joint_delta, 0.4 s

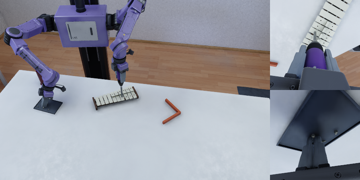R joints 106 27 56 89 54 94 -84, 581 -208 20, 21 -40 -89, 88 47 0, 4. L joints 147 27 23 88 -12 -83 -11, 548 268 195, 2 -2 -100, -82 -58 0, 37. Torso joints 625. Base. Camera 1466 341 1040, -70 1 -72, 2 100 -1

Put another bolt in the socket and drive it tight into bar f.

R500500500500500500500497 L496502499490505492495496
